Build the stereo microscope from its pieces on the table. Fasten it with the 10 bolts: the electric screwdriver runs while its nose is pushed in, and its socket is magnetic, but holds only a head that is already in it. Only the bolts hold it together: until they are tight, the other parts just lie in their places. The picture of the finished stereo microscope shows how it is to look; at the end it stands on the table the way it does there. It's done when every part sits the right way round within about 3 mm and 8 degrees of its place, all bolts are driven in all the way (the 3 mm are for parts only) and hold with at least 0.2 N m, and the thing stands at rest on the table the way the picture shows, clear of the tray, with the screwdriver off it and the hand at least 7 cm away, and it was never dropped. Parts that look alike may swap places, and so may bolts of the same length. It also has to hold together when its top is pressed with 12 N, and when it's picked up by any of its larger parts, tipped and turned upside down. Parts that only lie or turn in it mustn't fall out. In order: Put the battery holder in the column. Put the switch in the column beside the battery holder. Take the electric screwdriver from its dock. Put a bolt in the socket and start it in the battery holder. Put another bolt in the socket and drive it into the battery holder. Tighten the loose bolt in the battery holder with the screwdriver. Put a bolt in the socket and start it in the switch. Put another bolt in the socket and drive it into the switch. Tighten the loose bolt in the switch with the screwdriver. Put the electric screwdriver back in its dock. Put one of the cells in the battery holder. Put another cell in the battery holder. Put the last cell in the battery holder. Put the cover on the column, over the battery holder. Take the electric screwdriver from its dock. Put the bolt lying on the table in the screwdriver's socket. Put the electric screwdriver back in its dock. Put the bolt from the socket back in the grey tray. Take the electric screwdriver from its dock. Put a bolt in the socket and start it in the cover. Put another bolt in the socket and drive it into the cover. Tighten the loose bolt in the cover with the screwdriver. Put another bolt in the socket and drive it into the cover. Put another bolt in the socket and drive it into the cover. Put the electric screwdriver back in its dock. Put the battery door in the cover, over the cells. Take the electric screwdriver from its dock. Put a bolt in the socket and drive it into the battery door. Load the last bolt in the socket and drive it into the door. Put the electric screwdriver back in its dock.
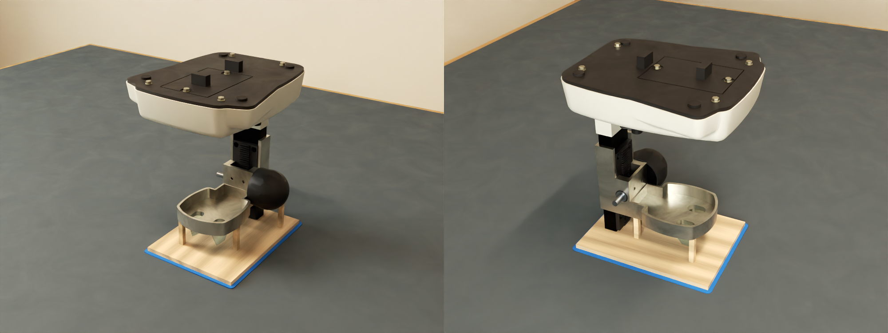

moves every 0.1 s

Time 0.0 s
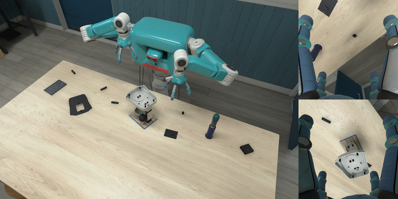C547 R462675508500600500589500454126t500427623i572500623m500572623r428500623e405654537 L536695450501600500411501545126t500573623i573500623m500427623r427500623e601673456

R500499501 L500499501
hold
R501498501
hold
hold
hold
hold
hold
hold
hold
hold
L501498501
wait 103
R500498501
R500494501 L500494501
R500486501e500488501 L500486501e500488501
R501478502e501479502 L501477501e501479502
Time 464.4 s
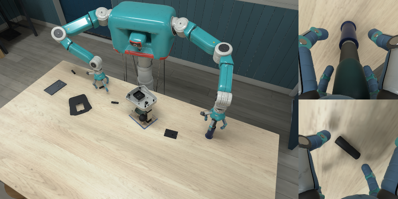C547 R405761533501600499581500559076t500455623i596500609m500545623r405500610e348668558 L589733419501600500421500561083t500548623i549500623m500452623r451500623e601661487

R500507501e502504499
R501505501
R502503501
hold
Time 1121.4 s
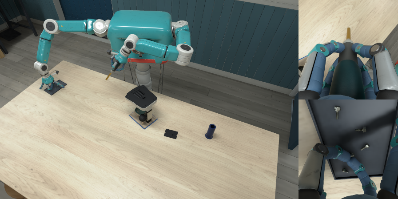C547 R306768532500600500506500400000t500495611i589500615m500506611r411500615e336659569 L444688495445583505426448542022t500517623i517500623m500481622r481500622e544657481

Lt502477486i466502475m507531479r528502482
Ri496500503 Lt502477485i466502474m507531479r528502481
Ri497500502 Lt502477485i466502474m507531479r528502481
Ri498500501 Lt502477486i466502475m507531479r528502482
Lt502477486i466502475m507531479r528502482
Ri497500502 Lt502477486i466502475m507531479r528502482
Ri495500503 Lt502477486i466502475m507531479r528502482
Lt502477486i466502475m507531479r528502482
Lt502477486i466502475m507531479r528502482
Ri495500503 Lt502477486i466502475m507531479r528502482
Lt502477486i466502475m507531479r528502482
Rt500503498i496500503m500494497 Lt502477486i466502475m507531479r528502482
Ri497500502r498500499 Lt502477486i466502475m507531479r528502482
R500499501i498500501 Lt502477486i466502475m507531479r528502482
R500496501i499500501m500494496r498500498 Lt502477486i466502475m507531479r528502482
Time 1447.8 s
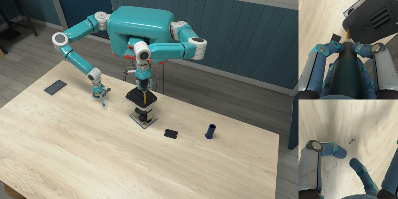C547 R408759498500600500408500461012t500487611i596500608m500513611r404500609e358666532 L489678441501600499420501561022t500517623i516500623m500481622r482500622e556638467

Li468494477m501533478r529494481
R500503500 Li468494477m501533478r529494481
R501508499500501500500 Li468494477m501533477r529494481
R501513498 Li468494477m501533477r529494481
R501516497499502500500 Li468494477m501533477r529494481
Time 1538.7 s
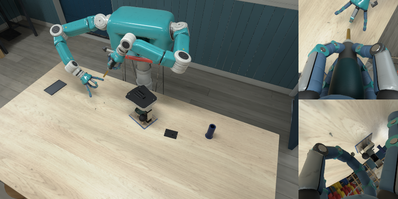C547 R404741504569570479557431456000t500495610i578500621m500506610r419500620e339675576 L441679489445582516436446555022t500517623i516500623m500481622r482500622e538658465

R500495496531532483500 Li468496476m502533476r528496482
R499495496532532483500 Li468496476m502533476r528496482
R499494495532531483500 Li468496476m502533476r528496482
R500494495532529483500 Li468496476m502533476r528496482
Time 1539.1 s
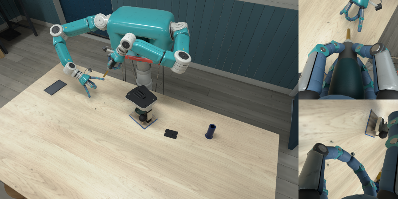C547 R404739502575562476508456411000t500495610i578500621m500506610r419500620e339674575 L441679489445582516436446555022t500517623i516500623m500481622r482500622e538658465

R500495496528524485500 Li468496476m502533476r528496482
R500496497522519488500e499495495 Li468496476m502533476r528496482
R500497499513511493500 Li468496476m502533476r528496482
R500497500 Li468496476m502533476r528496482
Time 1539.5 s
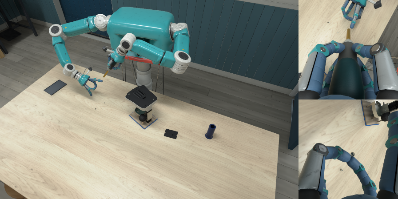C547 R404738501578557475482482403000t500495610i578500621m500506610r419500620e339673573 L441679489445582516436447555022t500517623i516500623m500481622r482500622e538658465

Li468496476m502533476r528496482
R500498501500500500500 Li468496476m502533476r528496482
Li468496476m502533476r528496482
Li468496476m502533476r528496482
Li468496476m502533476r528496482
R501498501t500511491m500482482 L497502502i468496476m502533476r528496482
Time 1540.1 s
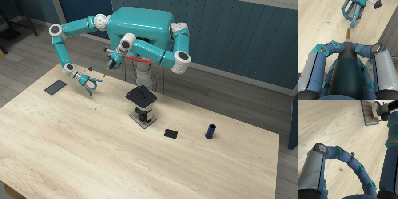C547 R404738501578557475482483403000t500495610i578500621m500506610r419500620e339673573 L441679489445582516436446555022t500517623i516500623m500481622r482500622e538658465

Rt500512490m500481481 L492510504i468496476m502533476r528496482
Rm500480480 L485520506i468496476m502533476r528496482
L479528508i468496476m502533476r528496482
L476531509i468496476m502533476r528496482
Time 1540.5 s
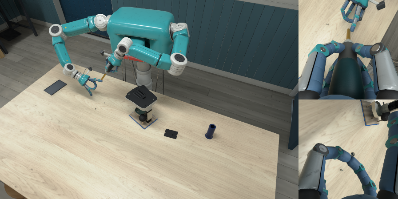C547 R404738501578557475482483403000t500496610i578500621m500506610r419500620e339673573 L435688490445582516436446555022t500517623i516500623m500481622r482500622e533663466

L475533508i468496476m502533476r528496482
L478530507i468496476m502533476r528496482
L482525507i468496476m502533476r528496482
L488517506i468496476m502533476r528496482
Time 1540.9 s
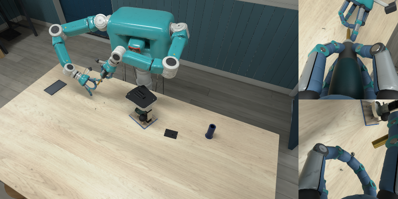C547 R404738501578557475482483403000t500496610i578500621m500506610r419500620e339673573 L426701493445582516436447555022t500517623i516500623m500481622r482500622e524670469

L493510505i468496476m502533476r528496482
L497503503i468496476m502533476r528496482
R500498501 Li468496476m502533476r528496482
L501498501i468496476m502533476r528496482
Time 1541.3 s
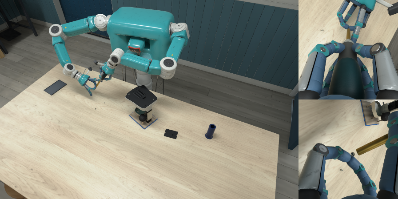C547 R404738501578557475482483403000t500496610i578500621m500506610r419500620e339673573 L423705494445582516436446555022t500517623i516500623m500481622r482500622e522671470

Li468496476m502533476r528496482
Li468496476m502533476r528496482
Li468496476m502533476r528496482
Lt501477486i468496476m502533476r528496482
Lt501477486i468496476m502533476r528496482
Lt501477486i468496476m502533476r528496482
Lt501477486i468496476m502533476r528496482
Lt501477486i468496476m502533476r528496482
Lt501477486i468496476m502533476r528496482
Lt501477486i468496476m502533476r528496482
Lt501477486i468496477m502533477r528496483
Lt501477486i468496477m502533477r528496483
Lt501477486i468496476m502533476r528496482
Lt501477486i468496476m502533476r528496482
Lt501477486i468496476m502533476r528496482
Rm500480479 Lt501477486i468496476m502533476r528496482
Lt501477486i468496476m502533476r528496482
Lt501477486i468496476m502533476r528496482
Lt501477486i468496476m502533476r528496482
Lt501477486i468496476m502533476r528496482
Lt501477486i468496476m502533476r528496482
Lt501477486i468496476m502533476r528496482
Lt501477486i468496476m502533476r528496482
Lt501477486i468496476m502533476r528496482
Lt501477486i468496476m502533476r528496482
Lt501477486i468496476m502533476r528496482
Lt501477486i468496476m502533476r528496482
Lt501477486i468496476m502533476r528496482
Lt501477486i468496476m502533476r528496482
Lt501477486i468496476m502533476r528496482
Lt501477486i468496476m502533476r528496482
L500498501t501477486i468496476m502533476r528496482
L500499501t501477486i468496476m502533476r528496482
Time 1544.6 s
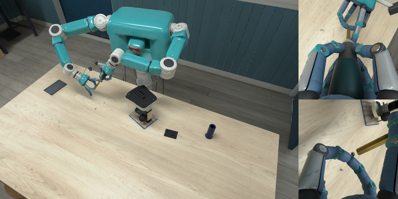C547 R404738501578557475482483403000t500496610i578500621m500506610r418500619e339673573 L423706494445582516436446555022t500517623i516500623m500481622r482500622e523672470

L499501500t501477486i468496476m502533476r528496482
L499501500t501477486i468496476m502533476r528496482
L499500501t501477486i468496477m502533477r528496483
L500500501t501477486i468496477m502533477r528496483
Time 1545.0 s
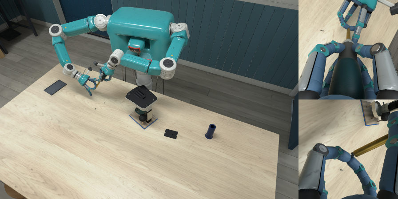C547 R404738501578557475482483403000t500496610i578500621m500506610r418500619e339673573 L422707494445582516436446555022t500517623i516500623m500481622r482500622e522672470

Lt501477486i468496476m502533476r528496482
L501499502t501477486i468496476m502533476r528496482
Lt501477486i468496476m502533476r528496482
L500498502t501477486i468496476m502533476r528496482
Lt501477486i468496477m502533476r528496482
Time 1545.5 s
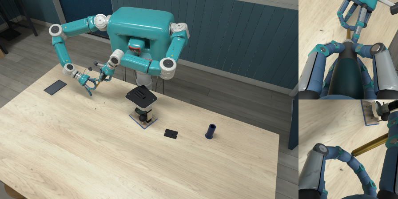C547 R404738501578557475482483403000t500496610i578500621m500506610r418500619e339673573 L422707495445582516436446555022t500517623i516500623m500481622r482500622e522673470

Lt501477486i468496477m502533476r528496482
Lt501477486i468496477m502533476r528496482
Lt501477486i468496476m502533476r528496482
Lt501477486i468496477m502533476r528496482
Lt501477486i468496477m502533476r528496482
Lt501477486i468496477m502533476r528496482
Lt501477486i468496477m502533476r528496482
Lt501477486i468496477m502533476r528496482
Lt501477486i468496477m502533476r528496482
Lt501477486i468496477m502533476r528496482
Lt501477486i468496477m502533476r528496482
Lt501477486i468496477m502533476r528496482
Lt501477486i468496477m502533476r528496482
Lt501477486i468496477m502533476r528496482
Lt501477486i468496477m502533476r528496482
Lt501477486i468496477m502533476r528496482
Lt501477486i468496477m502533476r528496482
Lt501477486i468496477m502533476r528496482
Lt501477486i468496477m502533476r528496482
Lt501477486i468496477m502533476r528496482
Lt501477486i468496477m502533476r528496482
Lt501477486i468496477m502533476r528496482
Lt501477486i468496477m502533476r528496482
Lt501477486i468496477m502533476r528496482
Lt501477486i468496477m502533476r528496482
Lt501477486i468496477m502533476r528496482
Lt501477486i468496477m502533476r528496482
Lt501477486i468496477m502533476r528496482
Lt501477486i468496477m502533476r528496482
Rm500480478 Lt501477486i468496477m502533476r528496482
Lt501477486i468496477m502533476r528496482
L501498501505493498500t501477486i468496477m502533476r528496482
Rt500511491 L501498501513479496500t501477486i468496477m502533476r528496482
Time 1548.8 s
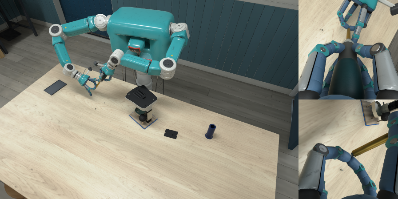C547 R404738501578557475482483403000t500496610i578500621m500506610r417500619e339673573 L423707495445582516433446551022t500517623i516500623m500481622r482500622e522673470

L500498502519469494500t501477486i468496477m502533476r528496482
L500498502521466493500t501477486i468496477m502533476r528496482
L500498502517474495500t501477486i468496477m502533476r528496482
L500498502508487498500t501477486i468496477m502533476r528496482
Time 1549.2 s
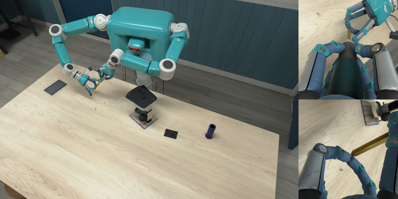C547 R404738501578557475482483403000t500495610i578500621m500506610r417500619e339673573 L423707495445583515417445502022t500517623i516500623m500481622r482500622e522675471

L501498501t501477486i468496477m502533476r528496482
Lt501477486i468496477m502533476r528496482
Lt501477486i468496477m502533476r528496482
Lt501477486i468496477m502533476r528496482
Lt501477486i468496477m502533476r528496482
Lt501477486i468496477m502533476r528496482
L500498501t501477486i468496477m502533476r528496482
Lt501477486i468496477m502533476r528496482
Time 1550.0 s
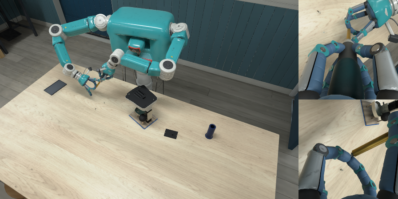C547 R404738501578557475482483403000t500495610i578500621m500506610r417500619e339673573 L423707495445583514417445499022t500517623i516500623m500481622r482500622e522675471

Lt501477486i468496477m502533476r528496482
Lt501477486i468496477m502533476r528496482
Lt501477486i468496477m502533476r528496482
Lt501477486i468496477m502533476r528496482
Lt501477486i468496477m502533476r528496482
Lt501477486i468496477m502533476r528496482
Lt501477486i468496477m502533476r528496482
Lt501477486i468496477m502533476r528496482
Lt501477486i468496477m502533476r528496482
Lt501477486i468496477m502533476r528496482
Lt501477486i468496477m502533476r528496482
Lt501477486i468496477m502533476r528496482
Lt501477486i468496477m502533476r528496482
Lt501477486i468496477m502533476r528496482
Lt501477486i468496477m502533476r528496482
Lt501477486i468496477m502533476r528496482
Lt501477486i468496477m502533476r528496482
Lt501477486i468496477m502533476r528496482
Lt501477486i468496477m502533476r528496482
Lt501477486i468496477m502533476r528496482
Lt501477486i468496477m502533476r528496482
Lt501477486i468496477m502533476r528496482
Lt501477486i468496477m502533476r528496482
Lt501477486i468496477m502533476r528496482
L500498501504494499500t501477486i468496477m502533476r528496482
L501499502510485497500t501477486i468496477m502533476r528496482
L501499502513480496500t501477486i468496477m502533476r528496482
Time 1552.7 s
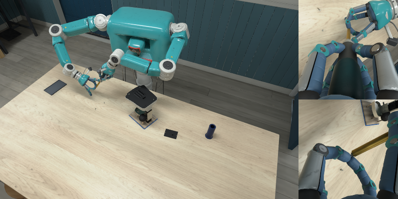C547 R404738501578557475482483403000t500495610i578500621m500506610r417500619e339673573 L423708495445583514416447486022t500517623i516500623m500481622r482500622e522676471

L500498502513479496500t501477486i468496477m502533476r528496482
L500497502510485497500t501477486i468496477m502533476r528496482
Lt501477486i468496477m502533476r528496482
Lt501477486i468496477m502533476r528496482
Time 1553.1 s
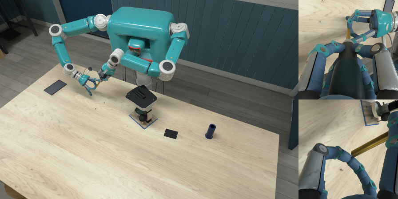C547 R404738501578557475482483403000t500496610i578500621m500506610r417500619e339673573 L423708495446583514420454461022t500517623i516500623m500481622r482500622e521677471

Lt501477486i468496477m502533476r528496482
Lt501477486i468496477m502533476r528496482
Lt501477486i468496477m502533476r528496482
Lt501477486i468496477m502533476r528496482
Lt501477486i468496477m502533476r528496482
Lt501477486i468496477m502533476r528496482
Lt501477486i468496477m502533476r528496482
Lt501477486i468496477m502533476r528496482
Lt501477486i468496477m502533476r528496482
Lt501477486i468496477m502533476r528496482
Lt501477486i468496477m503533476r528496482
Lt501477486i468496477m503533476r528496482
Lt501477486i468496477m503533476r528496482
Lt501477486i468496477m503533476r528496482
Lt501477486i468496477m503533476r528496482
Lt501477486i468496477m503533476r528496482
Lt501477486i468496477m503533476r528496482
Lt501477486i468496477m503533476r528496482
Lt501477486i468496477m503533476r528496482
Lt501477486i468496477m503533476r528496482
Lt501477486i468496477m503533476r528496482
Lt501477486i468496477m503533476r528496482
Lt501477486i468496477m503533476r528496482
Lt501477486i468496477m503533476r528496482
Lt501477486i468496477m503533476r528496482
Lt501477486i468496477m503533476r528496482
Lt501477486i468496477m503533476r528496482
Lt501477486i468496477m503533476r528496482
Lt501477486i468496477m503533476r528496482
Lt501477486i468496477m503533476r528496482
L500498501501499500500t501477486i468496476m503533476r528496482
L500498501507490499500t501477486i468496476m503533476r528496482
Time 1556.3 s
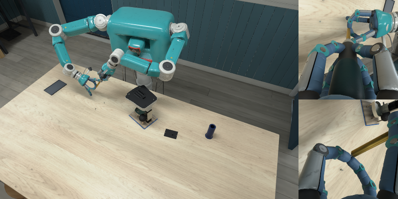C547 R404738501578557475482483403000t500496610i578500621m500506610r417500619e339673573 L423708495446583514421455459022t500517623i516500623m500481622r482500622e521677471

L501498502513480497500t501477486i468496477m503533476r528496482
L501498502511483497500t501477486i468496477m503533476r528496482
Rm500480477 L500498501505492498500t501477486i468496477m503533476r528496482
Lt501477486i468496476m503533476r528496482
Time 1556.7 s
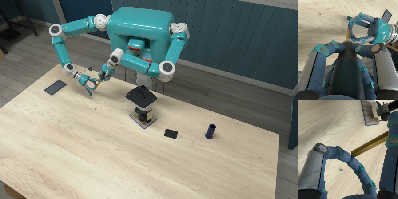C547 R404738501578557475482483403000t500496610i578500621m500506610r417500619e339673573 L423708495446583514429464439022t500517623i516500623m500481622r482500622e521679472

Lt501477486i468496476m503533476r528496482
Lt501477486i468496476m503533476r528496482
Lt501477486i468496477m503533476r528496482
Lt501477486i468496477m503533476r528496482
Lt501477486i468496477m503533476r528496482
Lt501477486i468496476m503533476r528496482
Lt501477486i468496476m503533476r528496482
Lt501477486i468496476m503533476r528496482
Lt501477486i468496477m503533476r528496482
Lt501477486i468496477m503533476r528496482
Lt501477486i468496476m503533476r528496482
Lt501477486i468496476m503533476r528496482
Lt501477486i468496476m503533476r528496482
Lt501477486i468496477m503533476r528496482
Lt501477486i468496477m503533476r528496482
Lt501477486i468496476m503533476r528496482
Rt500510492 Lt501477486i468496476m503533476r528496482
Lt501477486i468496476m503533476r528496482
Lt501477486i468496476m503533476r528496482
Lt501477486i468496477m503533476r528496482
Lt501477486i468496477m503533476r528496482
Lt501477486i468496476m503533476r528496482
Lt501477486i468496476m503533476r528496482
Lt501477486i468496476m503533476r528496482
Lt501477486i468496476m503533476r528496482
Lt501477486i468496476m503533476r528496482
Lt501477486i468496476m503533476r528496482
Lt501477486i468496476m503533476r528496482
Lt501477486i468496476m503533476r528496482
Lt501477486i468496476m503533476r528496482
Lt501477486i468496476m503533476r528496482
Lt501477486i468496476m503533476r528496482
Rt500506495m500486487r499500499 Lt501477486i468496476m503533476r528496482
Rt500501499m500497498r499500500 Lt501477486i468496476m503533476r528496482
Rt500499500m500501500 Lt501477486i468496476m503533476r528496482
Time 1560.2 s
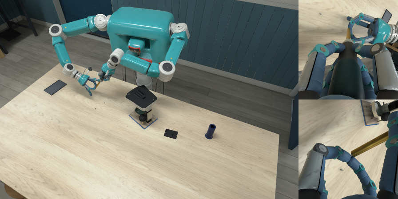C547 R404738501578557475482483403000t500495610i578500621m500506610r418500620e339673573 L423708495446583514429464439022t500517623i516500623m500481622r482500622e521679472

Rt500497500m500503500r499500499 Lt501477486i468496476m503533476r528496482
Rt500496500m500504500 Lt501477486i468496477m503533476r528496482
Rt500494500i503500498m500505500r497500498 Lt501477486i468496477m503533476r528496482
Rt500494500i510500494r492500495 Lt501477486i468496476m503533476r528496482
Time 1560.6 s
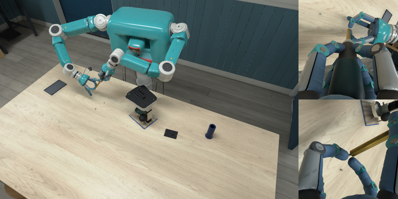C547 R404738501578557475482483403005t500491610i579500621m500509610r417500619e339673573 L423708495446583514429464439022t500517623i516500623m500481622r482500622e521679472

Rt500496501i511500493m500503501r489500493 Lt501477486i468496476m503533476r528496482
Ri511500493m500502501 Lt501477486i468496476m503533476r528496482
Ri508500494r495500496 Lt501477486i468496476m503533476r528496482
Ri507500494r497500497 L501497501t501477486i468496476m503533476r528496482
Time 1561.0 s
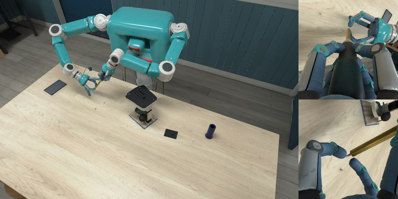C547 R404738501578557475482483403012t500487611i592500612m500512611r408500612e339673573 L423708495446583514429464439022t500517623i516500623m500481622r482500622e521679472

R499497501r497500497 L501496501t501477486i468496476m503533476r528496482
R495494502i504500497r497500497e499491499 L504493500t501477486i468496476m503533476r528496482
R489490505499499502500r494500495 L508487498t501477486i468496476m503533476r528496482
R485482508496495507500 L514480495498502500500t501477486i468496476m503533476r528496482
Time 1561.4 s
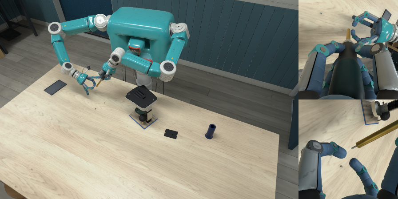C547 R400735502577559475483481403012t500487611i596500608m500512611r407500611e338669574 L425705494446583514429464439022t500517623i516500623m500481622r482500622e522678471

R484471513490487518500 L521475489496506498500t501477486i468496476m503533476r528496482
R484462517485478527500r498500498 L527472482493510496500t501477486i468496476m503533476r528496482
R485457519484472532500 L530473476490513495500t501477486i468496476m503533476r528496482e518480491
R485455519486469533500 L531474473489516494500t501477486i468496476m503533476r528496482
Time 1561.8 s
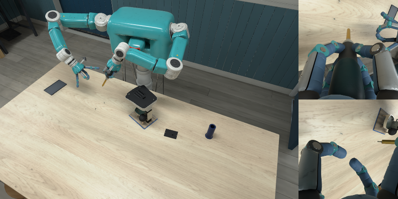C547 R394722508559579482521464409012t500487611i596500608m500512611r404500609e338652580 L435696487452587512420462453022t500517623i516500623m500481622r482500622e529670467

R486455519489466533500r499500499 L532474473489518493500t501477486i468496476m503533476r528496482
R487453520493463532500r498500498 L533472472489518493500t501477486i468496476m503533476r528496482
R487453520497461530500 L534471471489518493500t501477486i468496477m503533476r528496482
R487457518500463527500 L535471470490518493500t501477486i468496477m503533476r528496482
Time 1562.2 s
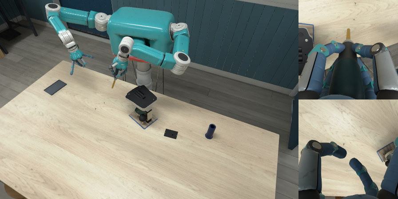C547 R386701517518598495583482447012t500487611i596500608m500512611r405500610e340641583 L452683473466594508407467486022t500517623i516500623m500481622r482500622e537660465

R489465514502470522500 L534472470491518493500t501477486i468496477m503533476r528496482
R493475510503479515500 L534474471492519492500t501477486i468496477m503533476r528496482
R497487506502489507500 L535478471492521492500t501477486i468496476m503533476r528496482
L535484471492521491500t501477486i468496477m503533476r528496483e517479501
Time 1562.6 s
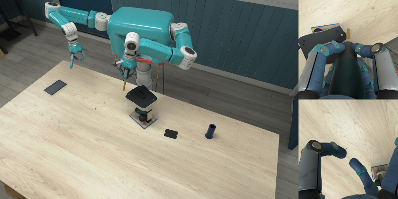C547 R382693521500600500595500470012t500487611i596500608m500512611r405500610e340638580 L467674460479598505404478518022t500517623i516500623m500481622r482500622e544651465

Re500500498 L536490469492522491500t501477486i468496477m503533476r528496483e519475503
L537494468493523490500t501477486i468496477m503533476r528496482e520473505
L539498468495523490500t501477486i468496477m503533476r528496482e519478505
L535499471496520491500t501477486i468496477m503533476r528496482
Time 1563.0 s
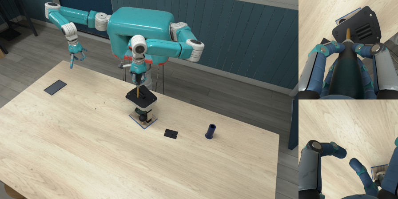C547 R382693521501600500595499470012t500487611i596500608m500512611r405500610e340638580 L484673446494600501413494550022t500517623i516500623m500481622r482500622e553641466

L526506479497515493500t501477486i468496477m503533476r528496483e511492503
L515511488498510495500t501477486i468496477m503533476r528496483e508494502
L506509494499505498500t501477486i468496477m503533476r528496483
L501506499t501477486i468496477m503533476r528496483
